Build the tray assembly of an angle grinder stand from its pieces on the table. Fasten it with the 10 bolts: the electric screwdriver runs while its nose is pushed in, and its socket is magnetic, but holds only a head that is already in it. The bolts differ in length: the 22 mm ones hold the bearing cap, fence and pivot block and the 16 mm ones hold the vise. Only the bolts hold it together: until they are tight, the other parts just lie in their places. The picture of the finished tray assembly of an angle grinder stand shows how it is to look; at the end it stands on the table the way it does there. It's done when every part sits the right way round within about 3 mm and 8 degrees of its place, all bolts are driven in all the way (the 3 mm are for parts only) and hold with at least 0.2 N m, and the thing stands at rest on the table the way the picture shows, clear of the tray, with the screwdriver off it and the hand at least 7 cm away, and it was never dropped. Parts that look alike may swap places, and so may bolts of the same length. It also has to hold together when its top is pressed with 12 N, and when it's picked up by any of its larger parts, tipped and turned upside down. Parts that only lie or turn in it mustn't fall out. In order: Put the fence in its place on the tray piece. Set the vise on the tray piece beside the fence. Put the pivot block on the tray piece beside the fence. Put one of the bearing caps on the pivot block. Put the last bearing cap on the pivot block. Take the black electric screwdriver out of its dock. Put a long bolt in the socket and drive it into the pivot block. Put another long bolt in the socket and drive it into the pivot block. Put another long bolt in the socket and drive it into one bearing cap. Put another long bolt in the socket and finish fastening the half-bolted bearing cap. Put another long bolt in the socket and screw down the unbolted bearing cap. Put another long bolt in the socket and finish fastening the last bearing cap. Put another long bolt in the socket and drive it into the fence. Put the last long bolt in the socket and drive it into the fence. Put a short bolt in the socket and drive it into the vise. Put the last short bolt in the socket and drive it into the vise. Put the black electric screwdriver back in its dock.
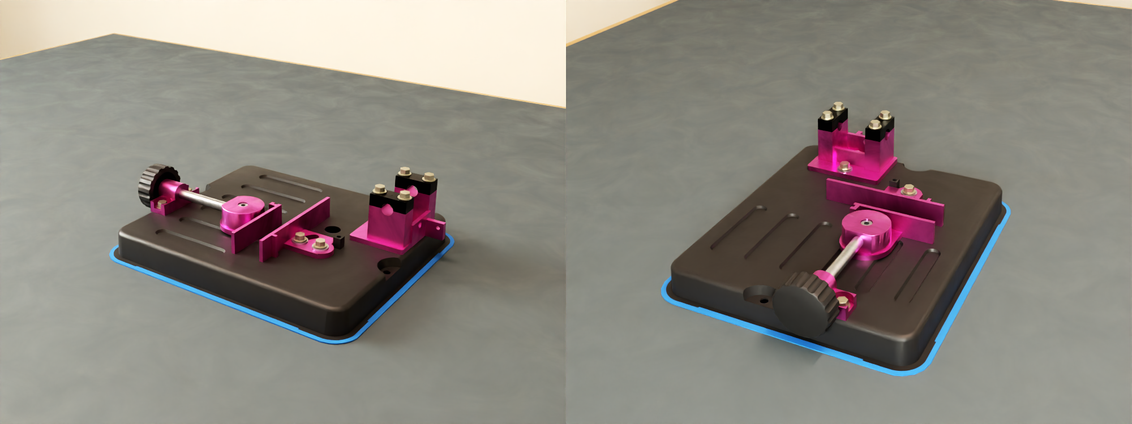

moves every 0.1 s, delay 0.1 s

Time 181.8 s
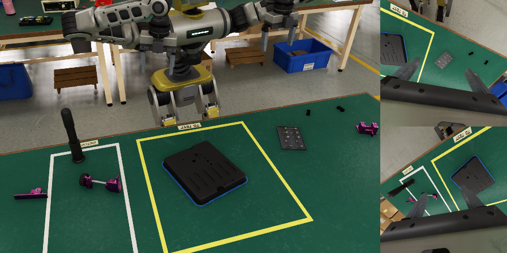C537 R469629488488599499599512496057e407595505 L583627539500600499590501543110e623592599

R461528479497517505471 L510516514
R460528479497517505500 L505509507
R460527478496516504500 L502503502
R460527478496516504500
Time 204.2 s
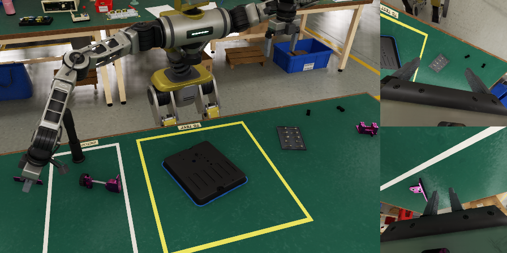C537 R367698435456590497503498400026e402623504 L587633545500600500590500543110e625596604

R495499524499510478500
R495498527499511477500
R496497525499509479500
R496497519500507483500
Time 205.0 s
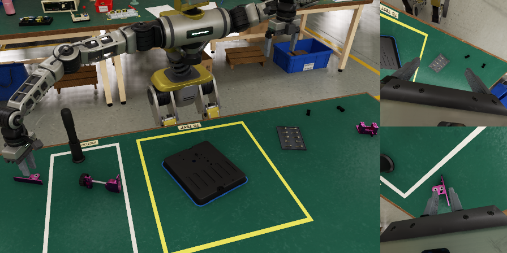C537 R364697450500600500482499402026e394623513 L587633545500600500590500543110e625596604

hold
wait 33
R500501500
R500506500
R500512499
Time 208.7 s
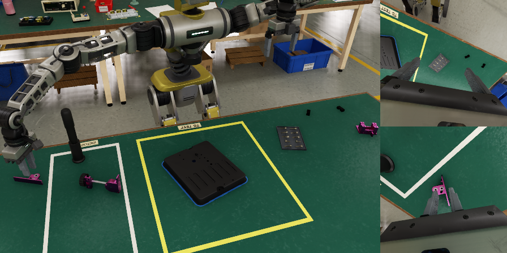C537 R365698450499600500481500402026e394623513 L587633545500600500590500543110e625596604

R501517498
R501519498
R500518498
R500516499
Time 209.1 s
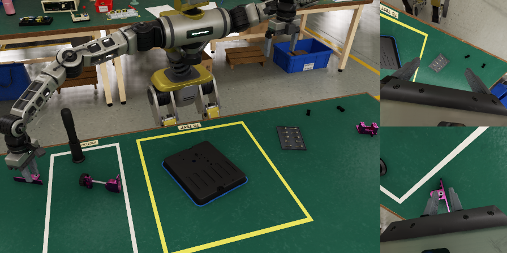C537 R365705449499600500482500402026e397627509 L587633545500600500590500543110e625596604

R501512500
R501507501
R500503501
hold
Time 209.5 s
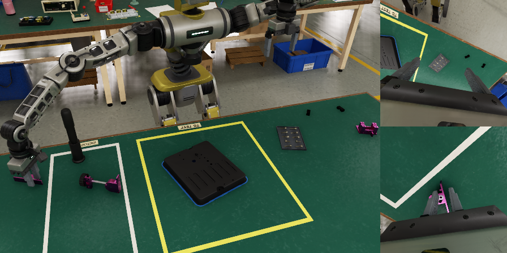C537 R365709449499600500482500402026e398629508 L587633545500600500590500543110e625596604

hold
R499500500501500500474
hold
hold
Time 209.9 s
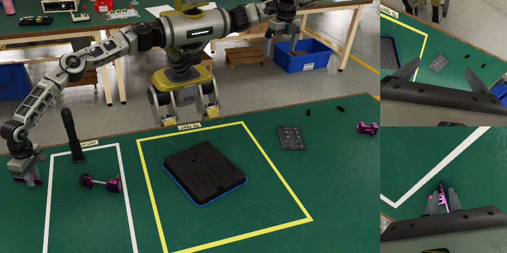C537 R365709449500600500482500402003e399629507 L587633545500600500590500543110e625596604

R500500500
hold
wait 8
R500497500
R501491500
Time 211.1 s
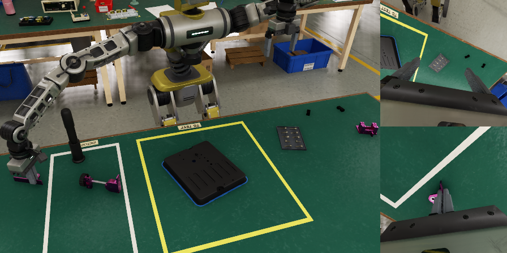C537 R365709449499600501482500402002e399629507 L587633545500600500590500543110e625596604

R505485501500499500500
R511481503500498500500
R521480504500497499500
R532481506500496499500
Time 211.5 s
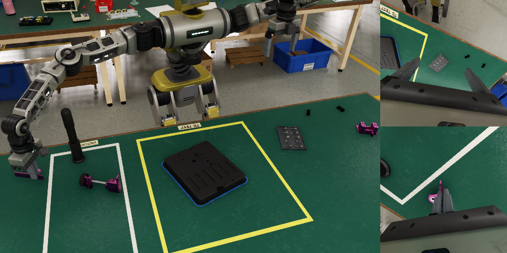C537 R370701450500600500484500401002e393624514 L587633545500600500590500543110e625596604

R542484507500494500500
R548488507500493500500
R551492508500493499500
R552494509500492499500
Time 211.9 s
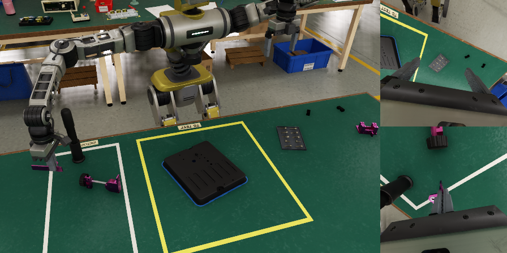C537 R390696453499600500494500400002e388622522 L587633545500600500590500543110e625596604

R553495509500492500500
R554495509501492500500
R553496510501493499500
R553496511500493499500
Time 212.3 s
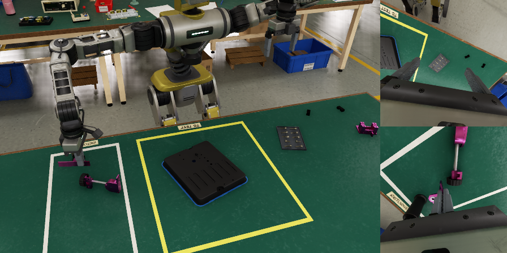C537 R413694456499600500505500400002e388622522 L587633545500600500590500543110e625596604

R553497511500492499500
R552498510500492500500
R553499510501492500500
R553500509501493500500e516497477
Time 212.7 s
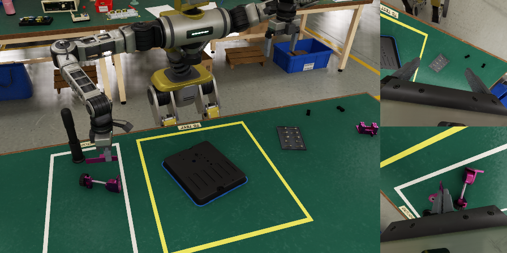C537 R436693460499600500517500401002e392622515 L587633545500600500590500543110e625596604

R553501509500493499500
R553501509500492499500e522495474
R553500509500492500500 Le498501501
R553500509500492500500e529497472
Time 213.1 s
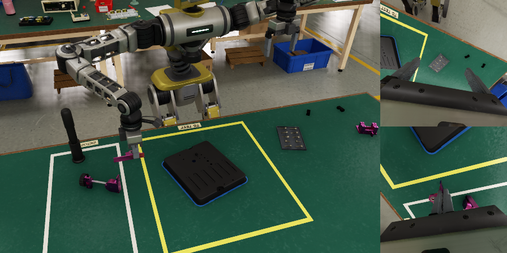C537 R459693464500600500528500404002e401621504 L587633545500600500590500543110e625594604

R552501510500493500500 Le498503500
R552500510500493499500e535494474
R551504511500492500500 Le499504500
R554502509500492499500e543496476
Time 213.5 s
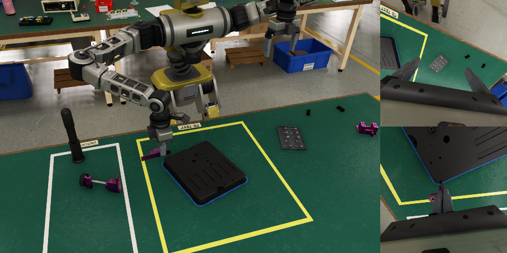C537 R482693468500600500539500408002e416621492 L587633545500600500590500543110e625594604

R554505510500493500500
R554502508500493499500
R549506509500493499500
R546506508500493499500
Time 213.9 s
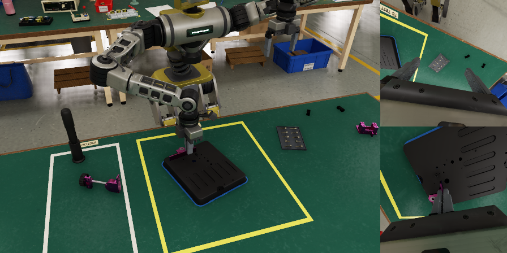C537 R504696472500600500549500413002e436622484 L587633545500600500590500543110e625594604

R538505506500494500500
R528503505500496500500e528500496
R516501503499497499500
R506500501
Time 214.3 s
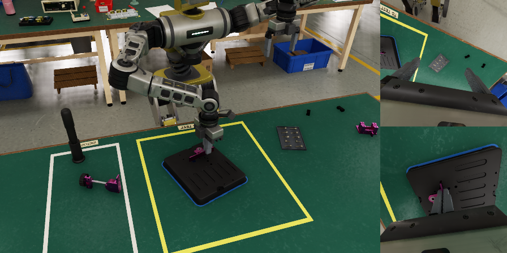C537 R517697474500600500554500416002e448623482 L587633545500600500590500543110e625596604

R501499499500500500500
hold
R500501500
hold
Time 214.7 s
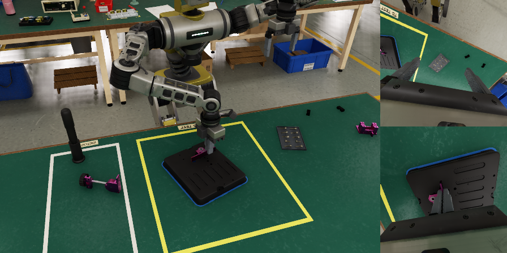C537 R517697474500600500554500416002e449622482 L587633545500600500590500543110e625596604

R500500500
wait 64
R500501500
R500505500
R501509500
R501510500
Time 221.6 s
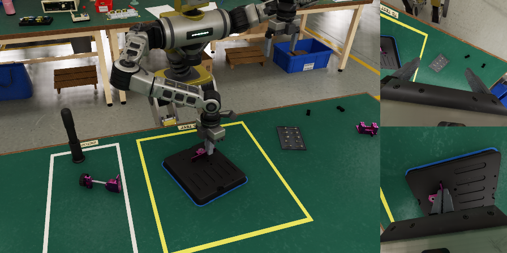C537 R518699473500600500554500416002e449624482 L587633545500600500590500543110e625596604

R501508500
R500507500
R500505500
R500504500
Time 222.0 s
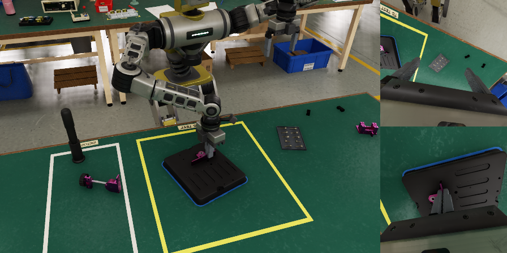C537 R518702473500600500554500416002e450625482 L587633545500600500590500543110e625596604

R500503500
hold
hold
R500502500500500500500
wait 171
R499501500
R499501500500500500515
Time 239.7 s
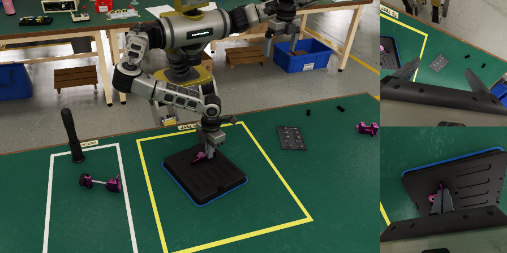C537 R518703473500600500555500416002e450625482 L587633545500600500590500543110e625596604

R500501500500500500512
hold
hold
R500498500
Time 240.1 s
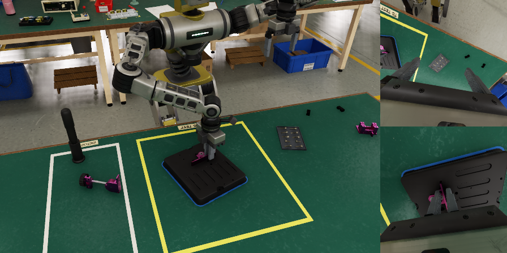C537 R518703473500600500555500416014e450625482 L587633545500600500590500543110e625596604

R500495500
R499490499
R495484498
R490479497
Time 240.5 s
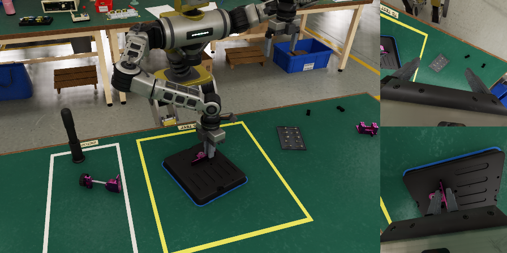C537 R517699473500600500555500416014e448623482 L587633545500600500590500543110e625596604

R481477494
R474477491
R467478488
R462479487
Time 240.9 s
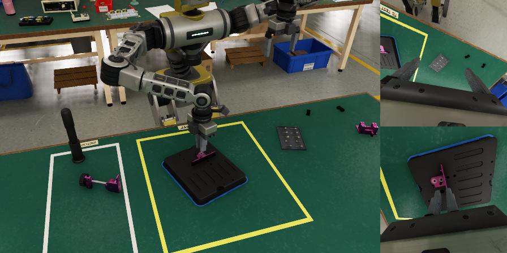C537 R506689470500600499555500416014e437619484 L587633545500600500590500543110e625596604

R460479487
R460479487e466490512
R462480488501500500500
R466483489
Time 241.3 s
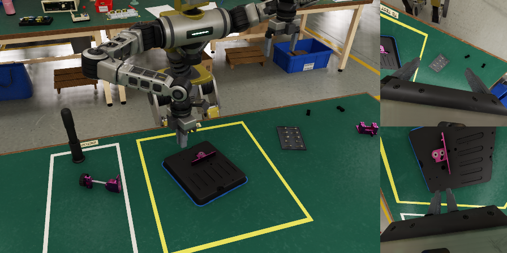C537 R489679464500600500555500416014e422615490 L587633545500600500590500543110e625595604

R474488491
R482491493
R491495496
hold
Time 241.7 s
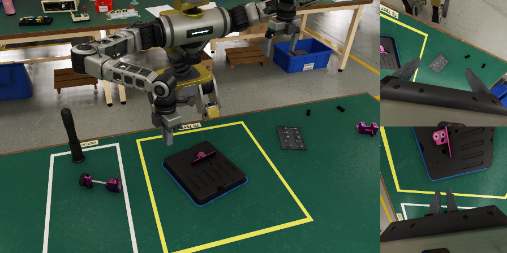C537 R481676461500600500555500416014e416614493 L587633545500600500590500543110e625595604

R500500500
hold
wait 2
R499500501 L500500499 B500500495
R493500501500501500500 L498500495500501500500 B500500482
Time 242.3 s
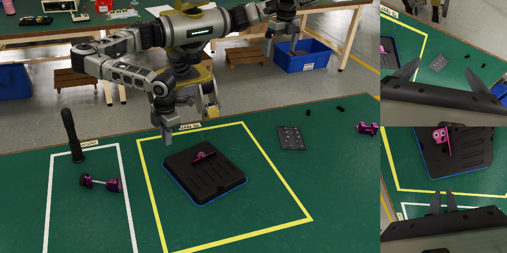C537 R480675462500600500554500416014e415614493 L587633544500600500590500543110e625595604

R483500502500504500500 L493500489500504500500 B500500465
R474501504500506500500 L489500483500506500500 B500500450
R471501507500506500500 L487500481500506500500 B500500440
R475500507500505500500 L488500484500506500500 B500500435
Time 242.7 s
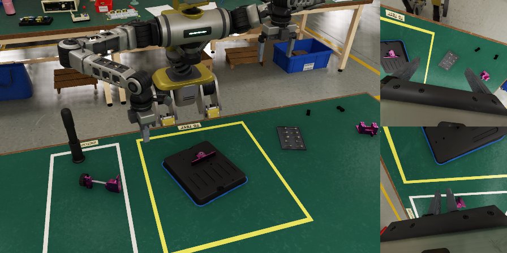C537 R453676469500600500536500407014e396615512 L575633527500600500597500523110e623592579

R484500506500504500500 L491500491 B500500435
B500500440
R503500499500499500500 L502500502 B500500451
R512499493500497500500 L509500506500498500500 B500500466
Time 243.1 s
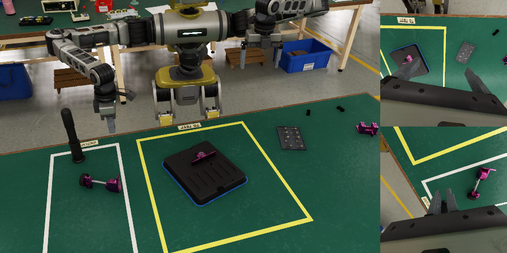C537 R428676481500600500515500401014e381616535 L560633513500600500600500502110e617591555

R521499488500495500500 L515500511500495500500 B500500483
R526500486500494501500 L518500514500493500500
R524500487500494501500 L516500514500494500500
R517500490500496500500 L511500510500496500500
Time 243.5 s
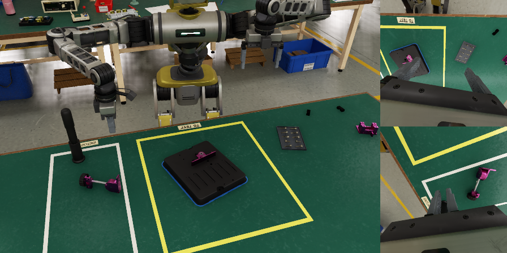C537 R435676477500600500521500402014e385615529 L564633516500600500600500508110e620595558

R508500495500498499500 L505500505
R503500498500499500500e503496498 L502500502500499500500
Le499498502
Re500499500
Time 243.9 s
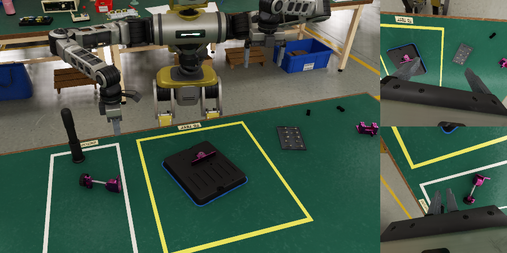C537 R437676476500600500523500403014e387614527 L566633517500600500599500510110e621596560

hold
hold
hold
R500500500
hold
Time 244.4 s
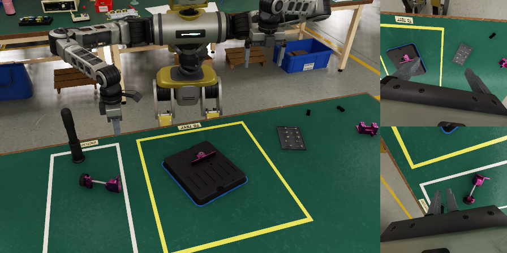C537 R437676476500600500523500403014e387614527 L566633517500600500600500510110e621596560

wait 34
R500501499
R497504494500503500500
R493508486500506500517
R489514476500509501500
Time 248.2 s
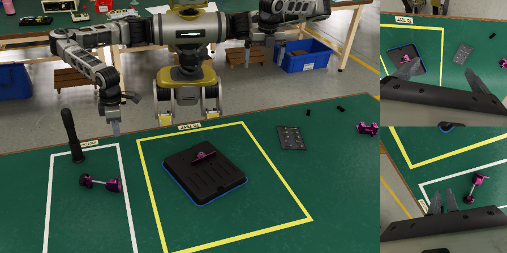C537 R435677473500600500518500402017e388615526 L566633517500600500600500510110e621596560

R486519468499512501500
R483523463499515501500
R481525461499516501500
R482525462499515501500
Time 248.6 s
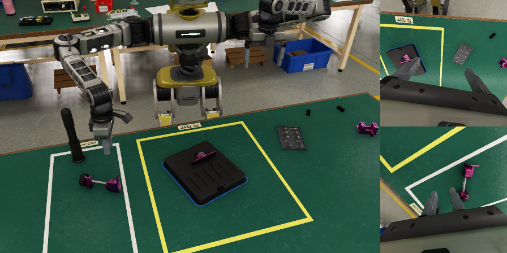C537 R428687458498600500498500400031e394619519 L566633517500600500600500510110e621596560

R484522465498514501500
R487517472498512501500
R491512479499508500500
R495507488499504500500
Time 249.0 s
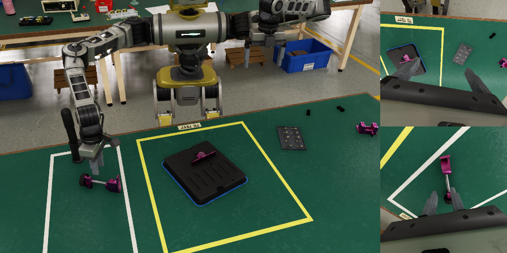C537 R422695446497600500481499402031e402624513 L566633517500600500600500510110e621596560

hold
hold
hold
hold
hold
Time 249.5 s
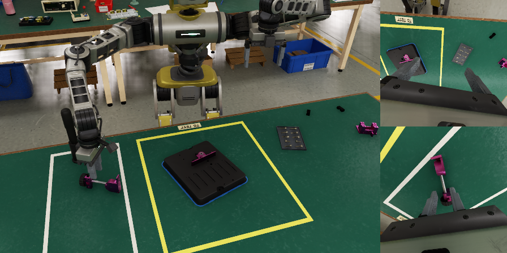C537 R422695445497600499480498402031e403624513 L566633517500600500600500510110e621596560

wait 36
R500502500
R499508499
R499514499
R499518499
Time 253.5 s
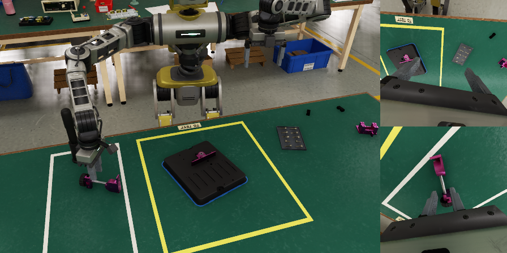C537 R422698444497600499480498402031e404626512 L566633517500600500600500510110e621596560

R499519499
R500518498
R501515499
R501510499
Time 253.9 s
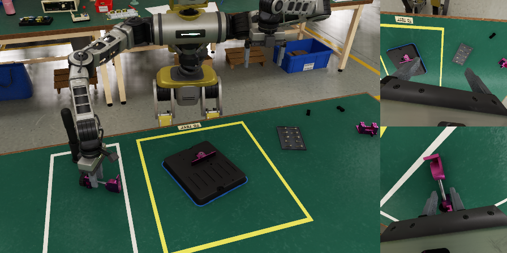C537 R422706444497600499480498402031e406629511 L566633517500600500600500510110e621596560

R500506500
hold
hold
R500500500500501500469
